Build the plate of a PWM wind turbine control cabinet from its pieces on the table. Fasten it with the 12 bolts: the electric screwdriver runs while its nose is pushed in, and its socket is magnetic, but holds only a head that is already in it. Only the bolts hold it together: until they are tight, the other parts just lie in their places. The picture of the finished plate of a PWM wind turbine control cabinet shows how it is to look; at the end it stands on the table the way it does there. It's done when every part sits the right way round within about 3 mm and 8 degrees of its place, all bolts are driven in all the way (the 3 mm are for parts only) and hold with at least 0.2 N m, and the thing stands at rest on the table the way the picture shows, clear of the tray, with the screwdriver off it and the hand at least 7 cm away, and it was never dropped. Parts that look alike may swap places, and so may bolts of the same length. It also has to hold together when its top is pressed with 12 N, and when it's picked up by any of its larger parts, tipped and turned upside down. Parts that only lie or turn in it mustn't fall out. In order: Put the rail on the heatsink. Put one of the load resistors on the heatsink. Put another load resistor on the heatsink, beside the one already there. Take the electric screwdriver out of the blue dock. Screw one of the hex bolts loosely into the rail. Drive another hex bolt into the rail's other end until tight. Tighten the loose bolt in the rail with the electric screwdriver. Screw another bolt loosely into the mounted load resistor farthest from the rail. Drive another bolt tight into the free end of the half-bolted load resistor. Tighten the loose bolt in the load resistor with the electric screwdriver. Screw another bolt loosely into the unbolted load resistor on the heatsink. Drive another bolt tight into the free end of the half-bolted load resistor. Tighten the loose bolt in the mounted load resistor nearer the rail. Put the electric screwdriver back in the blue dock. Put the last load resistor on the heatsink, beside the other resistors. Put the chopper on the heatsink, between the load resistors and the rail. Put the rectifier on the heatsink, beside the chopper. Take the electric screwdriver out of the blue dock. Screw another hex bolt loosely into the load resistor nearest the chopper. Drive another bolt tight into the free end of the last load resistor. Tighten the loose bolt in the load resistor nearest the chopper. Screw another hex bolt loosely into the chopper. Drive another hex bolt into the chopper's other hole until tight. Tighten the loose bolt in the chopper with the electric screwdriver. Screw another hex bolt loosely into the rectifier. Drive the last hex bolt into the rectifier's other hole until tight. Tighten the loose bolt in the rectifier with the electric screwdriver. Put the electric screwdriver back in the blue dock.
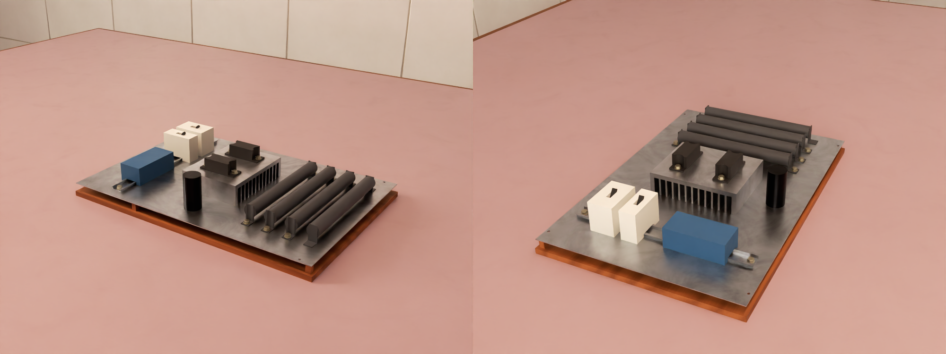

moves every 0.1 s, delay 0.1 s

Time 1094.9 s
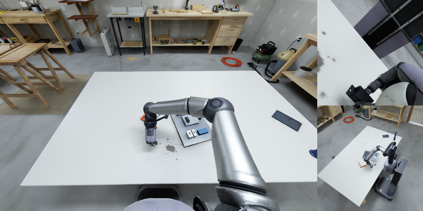C550 R494652310499600501497501400005t513527605i513551606m506538553r492536547e550575305 E500550

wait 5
R499498499
R499496499
R500489499500502500500
R502481500500504500500
R509475504500508500500
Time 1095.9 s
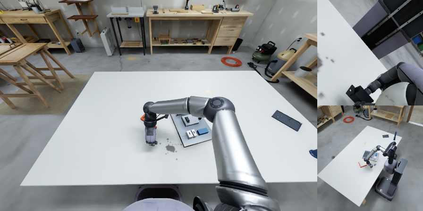C550 R494651310499600501496501400005t513527605i513551606m506538553r492536547e551575305 E500550

R517472510500513500500
R527478516500517500500
R536486523500521499500
R542495526499524499500
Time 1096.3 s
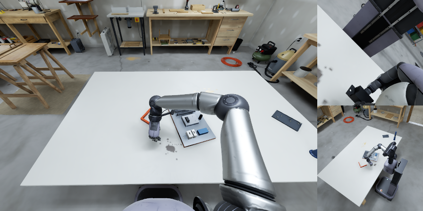C550 R500643313499600501482501402005t513527605i513551606m506538553r492536547e557570304 E500550

R545499529499525499500
R546501529499526500500
R546500529500526500500
R547500530500526499500e531506485
